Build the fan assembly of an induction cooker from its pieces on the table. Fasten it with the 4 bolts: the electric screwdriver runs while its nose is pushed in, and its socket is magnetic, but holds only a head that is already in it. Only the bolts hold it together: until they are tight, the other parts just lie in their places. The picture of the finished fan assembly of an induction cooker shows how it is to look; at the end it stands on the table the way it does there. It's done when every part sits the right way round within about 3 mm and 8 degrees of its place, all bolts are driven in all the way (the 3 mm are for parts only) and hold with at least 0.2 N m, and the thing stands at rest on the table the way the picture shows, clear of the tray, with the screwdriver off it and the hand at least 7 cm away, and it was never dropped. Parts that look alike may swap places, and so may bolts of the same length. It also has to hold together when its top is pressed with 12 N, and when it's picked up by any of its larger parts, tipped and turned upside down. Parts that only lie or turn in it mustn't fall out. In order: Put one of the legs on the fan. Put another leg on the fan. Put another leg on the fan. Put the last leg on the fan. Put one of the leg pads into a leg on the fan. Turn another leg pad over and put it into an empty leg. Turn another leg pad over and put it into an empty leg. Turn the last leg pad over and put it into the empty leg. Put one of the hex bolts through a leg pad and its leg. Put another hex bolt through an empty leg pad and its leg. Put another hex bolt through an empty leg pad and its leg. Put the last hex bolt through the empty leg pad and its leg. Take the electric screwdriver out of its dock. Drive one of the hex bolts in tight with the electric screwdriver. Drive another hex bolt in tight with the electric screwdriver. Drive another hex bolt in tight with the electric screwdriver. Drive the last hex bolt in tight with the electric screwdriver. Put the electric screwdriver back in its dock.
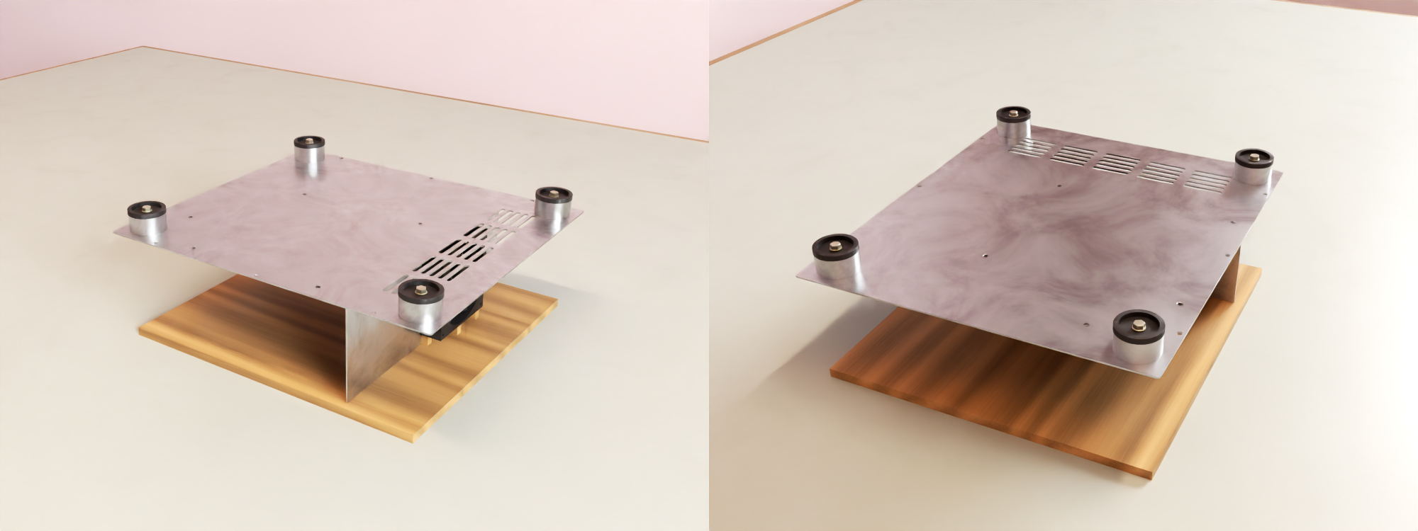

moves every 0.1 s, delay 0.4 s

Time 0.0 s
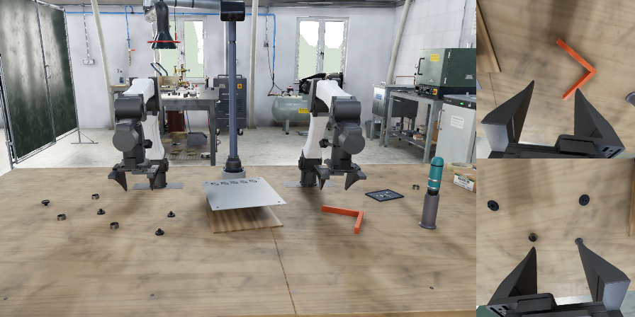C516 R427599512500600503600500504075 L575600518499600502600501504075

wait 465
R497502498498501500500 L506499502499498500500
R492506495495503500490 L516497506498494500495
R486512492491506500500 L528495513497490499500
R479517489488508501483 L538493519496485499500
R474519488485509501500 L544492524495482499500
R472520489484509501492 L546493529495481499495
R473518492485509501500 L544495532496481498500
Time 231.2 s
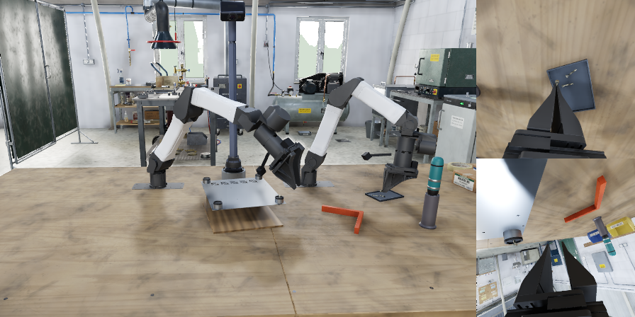C516 R549597515567562459565479573023 L629618557489599488508513599001

R521495529505500486500 L443487474495496518500
R518504520504500490500 L442486478496497518500
R518509511502500494500 L443486483498497518500
R517514505501500497500 L448485488499497517500
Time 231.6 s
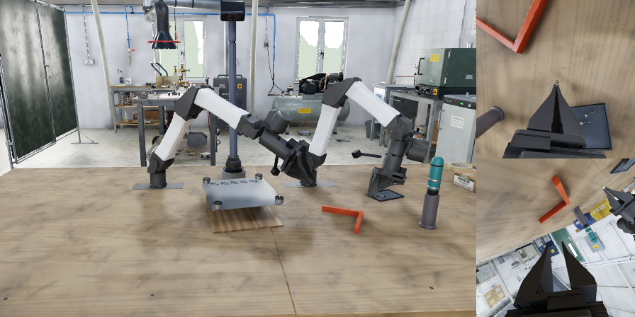C516 R561596527580547461558459570023 L609616544470593478500523597001

R513517501 L454485491500498515500
R508514500 L463487494501499512500
L470490497501499511500
L476492499501499509500
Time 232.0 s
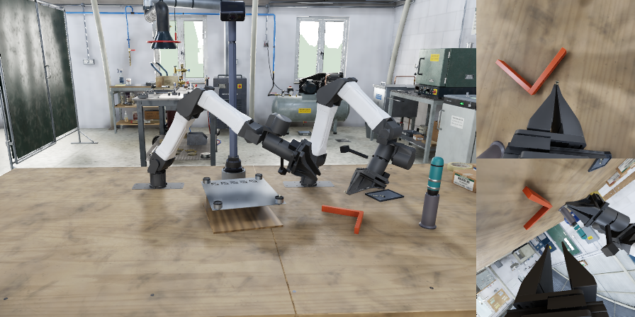C516 R568598533584540463554451569023 L588611537451583473490525596001

L482493500501499507500
L489494500
hold
hold
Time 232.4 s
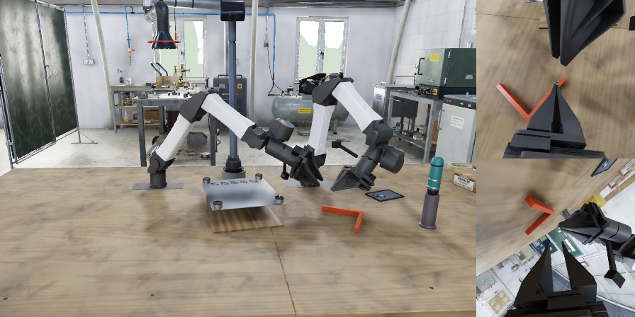C516 R569601533583541463554451568023 L577607535440575474485522596001

hold
hold
hold
hold
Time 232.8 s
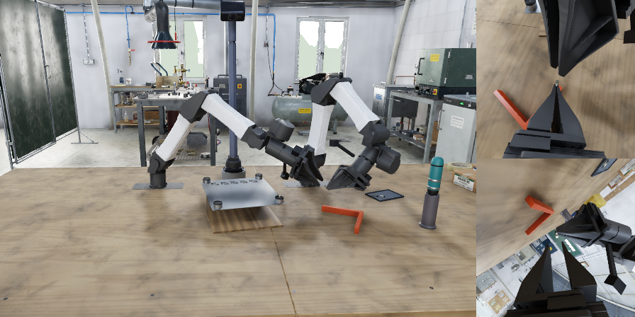C516 R569601533583541463554451568023 L575606535438574474485521596001

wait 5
R505501501500500499500
R508503502500499499494
R510505502
R511506502499499499500
R510505502
R508504501
R507504500500500499500
R506503499501500499500
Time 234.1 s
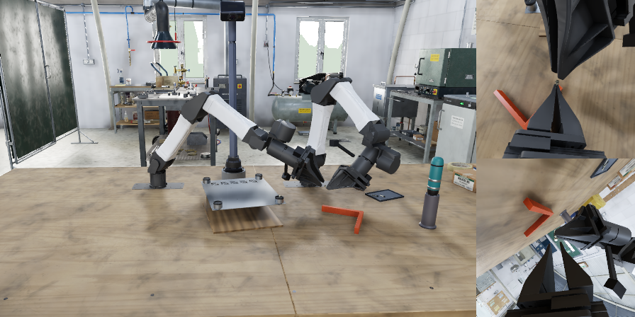C516 R571603533584541464554451569017 L575606535438574474485521596001

hold
R504502500
R503502500
hold
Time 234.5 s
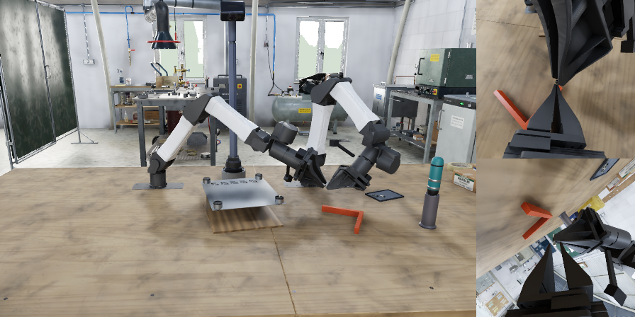C516 R572604533584541464553451569017 L575606535438574474485521596001

hold
hold
hold
hold
hold
hold
R503502500501500499493
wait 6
R503502500500500499497
hold
R503502501501500499497
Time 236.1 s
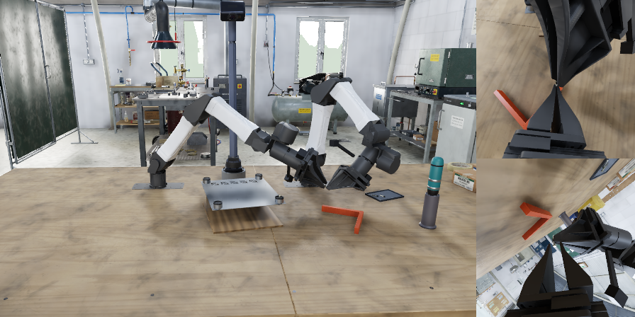C516 R572604533584541464553450569010 L575607535438574474485522596001

hold
hold
hold
hold
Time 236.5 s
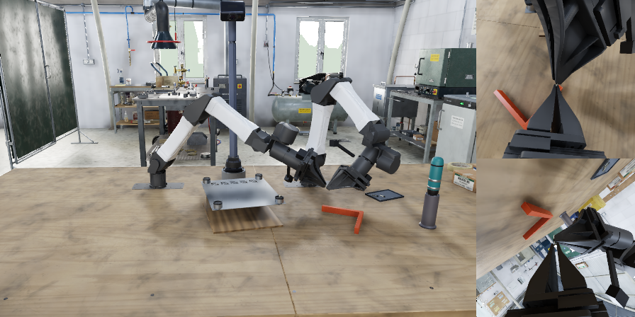C516 R572604533584541464553451569006 L575607535438574474485521596001

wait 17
L497498501500500501515
L497498501500500501513
hold
hold
R502500500 L499497501
R494492499500500500500 L507495502500500500500
R486484497499500501500 L515493504498502498500
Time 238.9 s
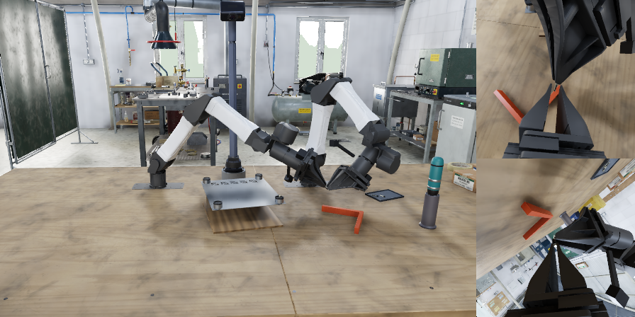C516 R572604533584541464554451569006 L575607535438574474485522596014

R479476487498501504500 L522493505495504494500
R474470473498503506500 L523497507492506491495
R470469463498504508500 L520504510491508489500
R466469459497505510500 L519509511490509487500
R461470460497505511500 L520510511488510485500
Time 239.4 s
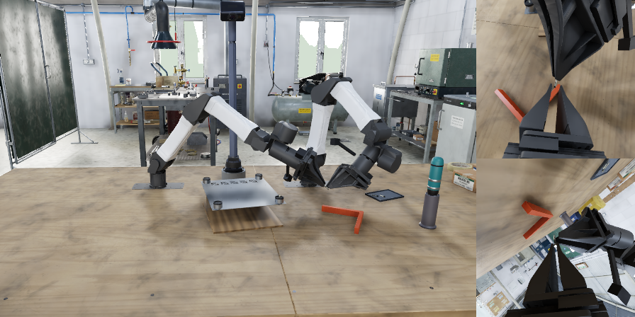C516 R570603533583542464554451569006 L577605536438574474486522596014

R458473463498505512500 L520509512489511485500
R455483465500505513500 L520509513490511485500
R452491467501504514500 L521509513491511484500
R449493470502504514500 L522509513491511484500
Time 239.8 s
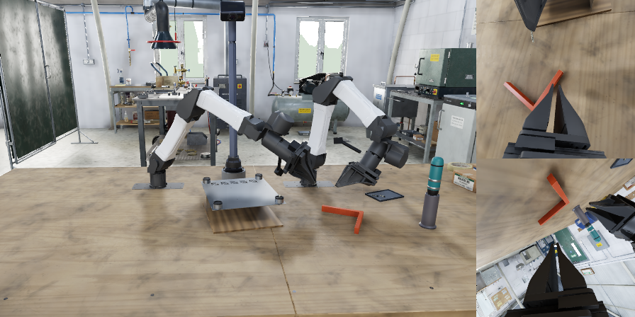C516 R557596518573554458565462566006 L586607539447579470501536593009

R448492473502504514500 L522509513492511484500
R447492477503503513500 L523509513493512483500
R446493480504503513500 L524508514494512483500
R443489484504503512500 L525507514494512483500
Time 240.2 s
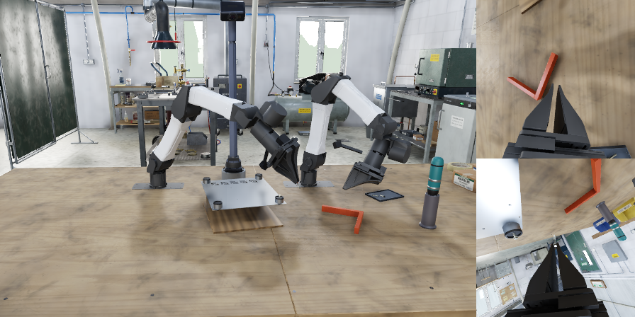C516 R539593506559567455575475561006 L594610543458584466523546586009

R443487488503502511500 L525507515495511483500
R443495494504502511500 L525506516496512482500
R445499498505502511500 L526505517497512482500
R449498500505501510500 L527505517498512482500
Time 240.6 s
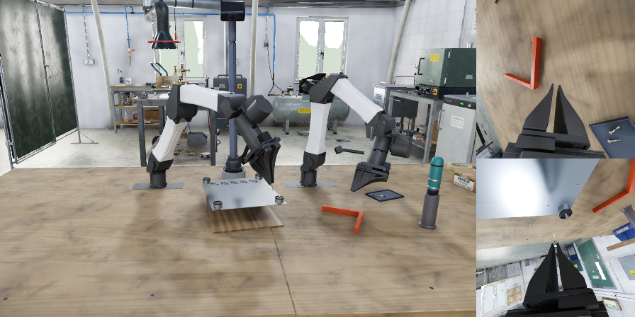C516 R518590497544578456581486557006 L603613548471588463546547575009

R456498501505501508500 L528504517499512482500
R468501501503501505500 L528503517500512482500
R480506501 L528502517500512483500
R489510501500500501500 L528501518501512483500
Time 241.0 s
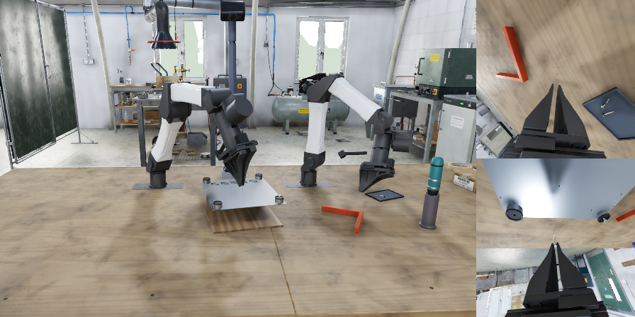C516 R497591495530587462584495554006 L612615554485591461567538564009

R495510501 L528500519502511483500
L525499518503510484500
L522499516503509486500
R499495500 L517504513503507490500
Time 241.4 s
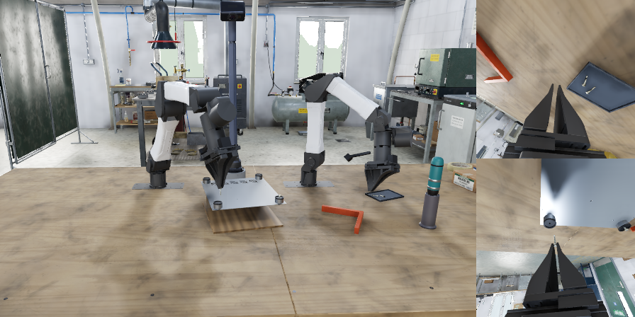C516 R487593495524591465585498553006 L623617559500592462583521551009

L512509510503505493500
L506513507
L503514504
L501511503
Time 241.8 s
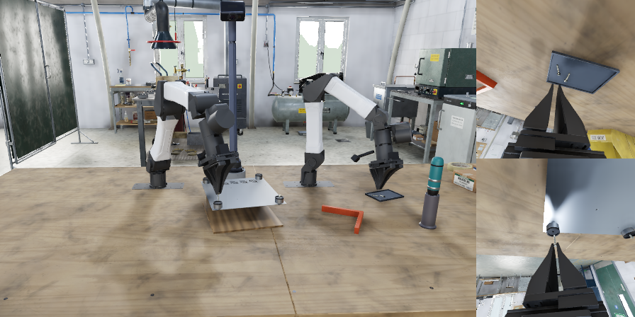C516 R486596495523591466585498553006 L632617565513592464592503539009

hold
hold
hold
hold
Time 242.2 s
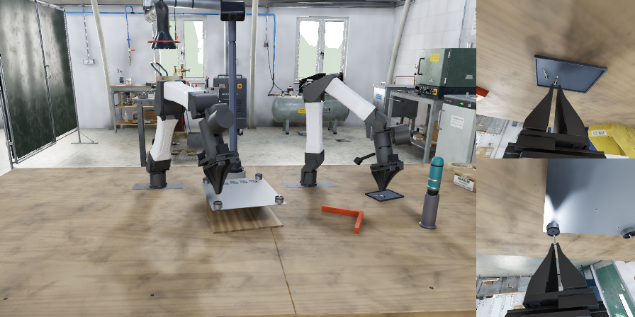C516 R486596495523591466585498553006 L635620567516592465593498536009

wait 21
R499497500499499500500 L499506503501501500500
R499501500500498501500 L499509503502502500500
R499504500500498501500 L499511503502502500500
R499505500 L500510503
L500509502501499500500
R499505501 L499508501
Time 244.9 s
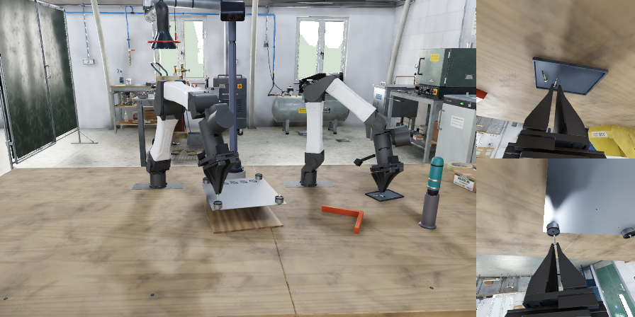C516 R486596495523591466585498553006 L635621567516592465593498536009

hold
R499504501 L499506502501499500500
R500502500
R499503499
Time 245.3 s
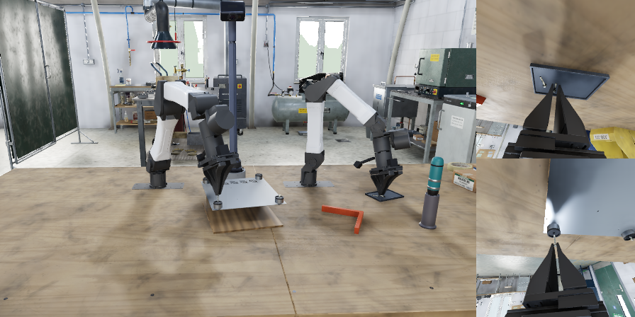C516 R486597495523591466584499554006 L635624567516592466594497535009

R499502499
R500502500
R500501500
hold
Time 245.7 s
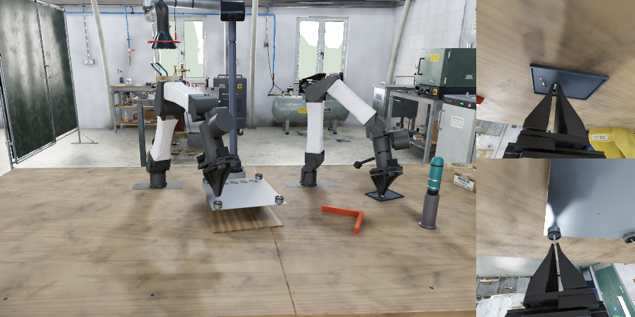C516 R486599496523591466584499554006 L635624567516592466593497536009

R499500500500500500500 L499506502501500500497
hold
R500500500 L500506502501500500497
hold
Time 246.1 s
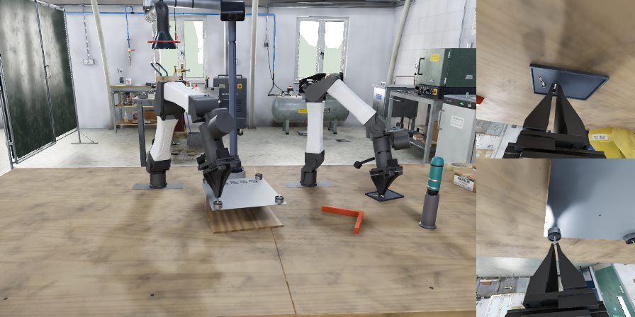C516 R486599496523591466584499554006 L635624567516592466593497536009

hold
hold
hold
hold
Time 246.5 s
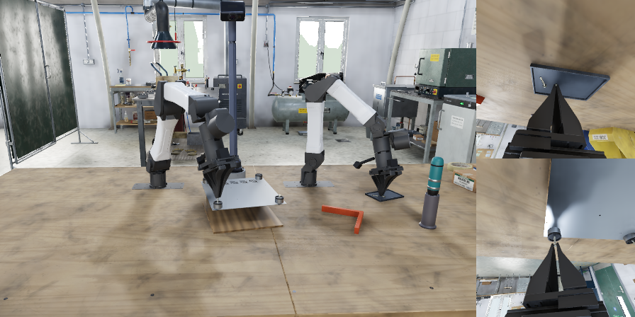C516 R486599495523591467584499554006 L635624567516592465593497536001

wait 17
R500502500500499500500
R499505500500498501500
R499507500
R499507500
R500506500
R499505500
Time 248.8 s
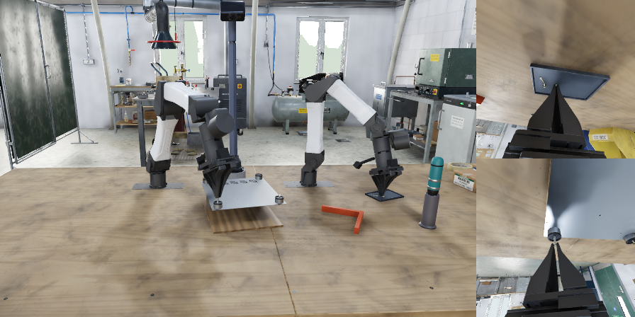C516 R486600495523591467584499555006 L635624567516592465593497536001

R499505500
R500505501
hold
hold
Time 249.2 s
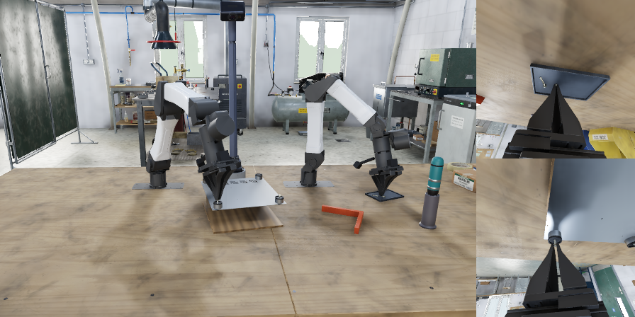C516 R486601495523591467583499555006 L635624567516592465593497536001

R500504501
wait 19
R500504501501499500515
R500504501501499500513
hold
hold
R500503501 L499505502
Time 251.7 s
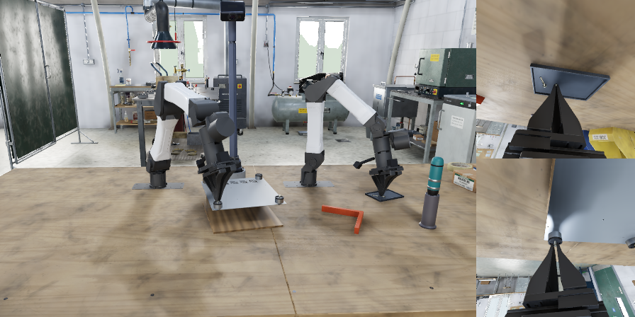C516 R486602495523591466584499555006 L635624567516592465593497536001

R501497501 L499496499500500500500
R504489501501499500500 L499483496499501500500
R512485504503496497500 L493474489497503500500
R522487509504493493504 L487471479494507500500
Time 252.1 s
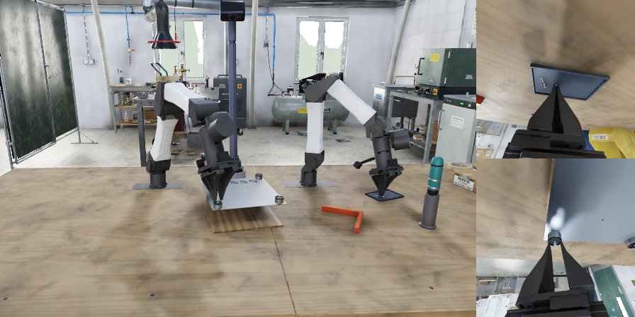C516 R486602495523591467583499555019 L635624567516592465593497536001

R530493517507490491500 L476474471492511502500
R535497523509488489500 L466478467491514505500
R538498526510487488500 L458480467490515506500
R538498528510487487500 L454480470490516507500
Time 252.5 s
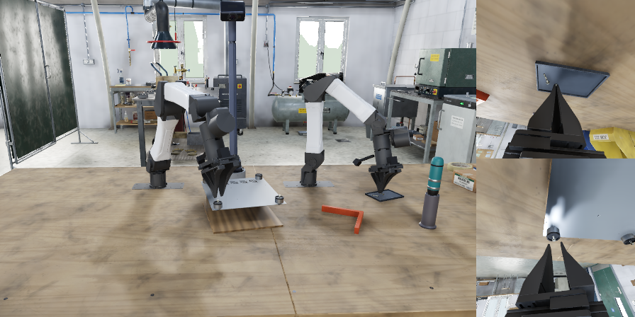C516 R489597497526591469582496558020 L632618565513592464594499533001

R537496528510487487500 L452479474491516508500
R536494529510487487500 L448480479492516509500
R535493529510486487500 L447481484492516509500
R532492530511486487500 L447483489493516510500
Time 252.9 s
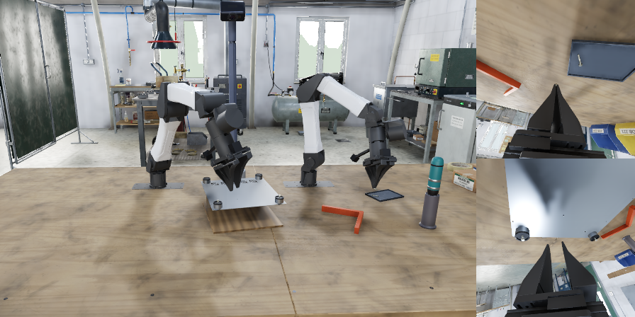C516 R502595505544589485570477567023 L619611554499588452599509515001

R530490531511487488500 L445484494494516511500
R529489533511487488500 L443484498495516512500
R528487534511487488500 L445482502496515511500
R526487534511487487500 L445481506496516511500
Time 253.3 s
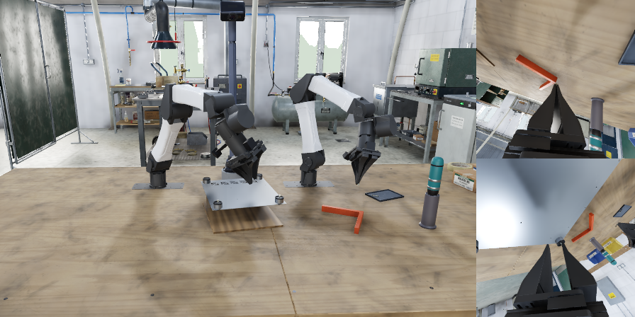C516 R515592517560580505552457574023 L599604546478581446598520491001

R524485534512487487500 L446481511497516512500
R522485533512487487500 L448481515497516512500
R519485531512488488500 L452481519498515512500
R517484530512488488500 L454481522498516512500
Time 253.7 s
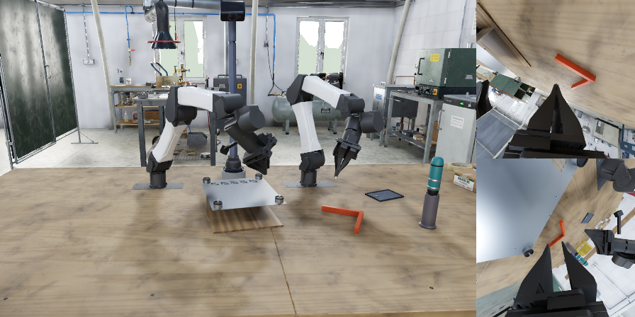C516 R525587529569567527531439573023 L579598545456573447590532469001

R514482528510490489500 L460483523499514511500
R511481527508491490500 L464485522499513510500
R509488523505494493500 L471488520500511508500
R508496520503496496500 L477490518501509507500
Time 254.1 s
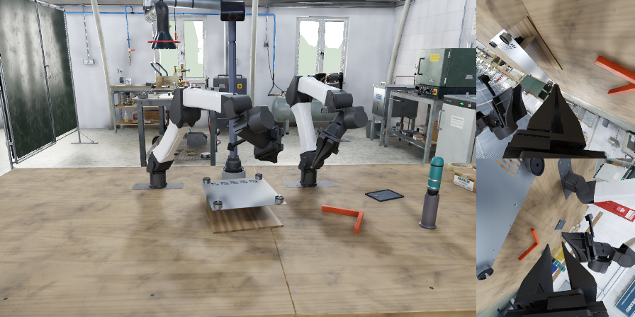C516 R533580542573549548508425565023 L560590550435562456575542450001

R507501515 L482492516501507506500
R505500512 L486493513501505505500
R502497509 L490496509501504503500
L494498506501502502500
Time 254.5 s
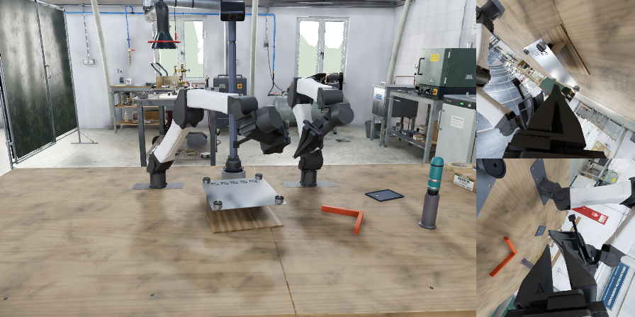C516 R537575551572536559494419558023 L547584558422554467561549437001

R500494503499501499500
hold
L498500502
hold
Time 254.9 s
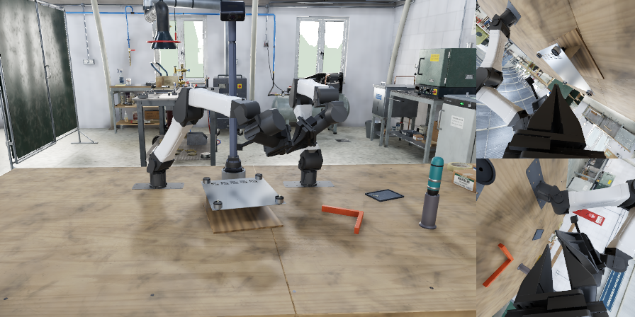C516 R539577554572535560492418557023 L543582561418550472555551434001

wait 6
R500498503
R502502505500499500500
R503504507501498500494
R504504508
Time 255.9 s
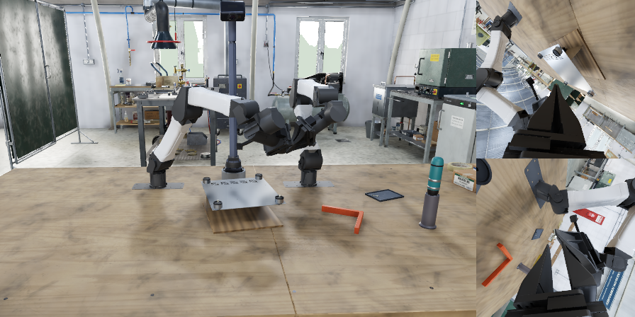C516 R539577555572535560493418557023 L543582561418550472555551434001

R504505507
R503506506501499501500
R502503505
R502502504500499500500
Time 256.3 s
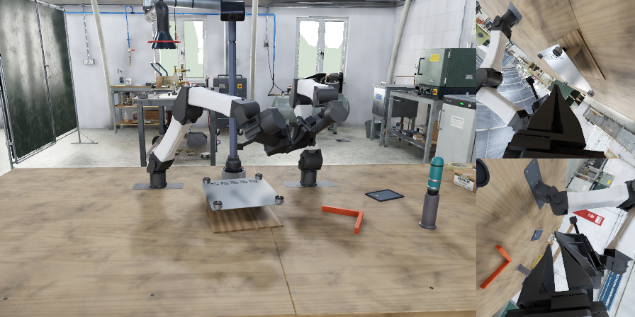C516 R539578556572535561492418557017 L543582562418550472555551434001

hold
hold
hold
hold
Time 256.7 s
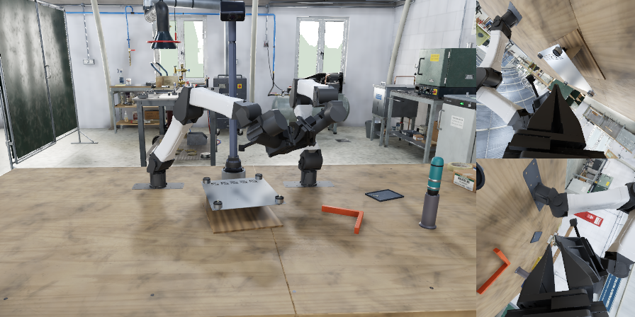C516 R541579558571535562491418556017 L543582562418550472555551434001

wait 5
R501502501500499500493
hold
R501502501500500500495
hold
R501501502500499500497
R501501502
